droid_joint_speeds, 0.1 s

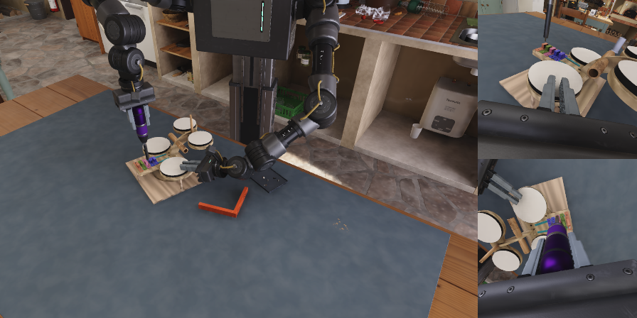R joints 112 25 -126 104 -60 13 -63, 524 -221 258, 0 0 -100, 76 -65 0, 35. L joints 52 14 -95 64 -10 35 -135, 497 -97 90, -8 -97 -22, -100 8 0, 9. Torso joints 810. Camera 1305 314 823, -76 -20 -62, -26 96 0

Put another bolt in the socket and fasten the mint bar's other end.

[-0.07, 0.12, -0.07, -0.12, 0.02, -0.04, -0.27, 0.77, 0.00, 0.01, 0.00, 0.02, 0.00, 0.00, 0.00, 0.91, -0.002]
